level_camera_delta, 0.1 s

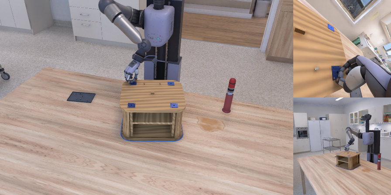R -69 723 1213, 0 100 0, -73 0 -68, 0, tips 15 34 90, 16 45 91, 6 37 59, -8 34 53. Base. Camera 912, 0 56 83, 100 -1 0

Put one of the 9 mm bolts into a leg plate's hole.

R502504499500500500500t500501499i500499500m500500500r500500499 B500500500
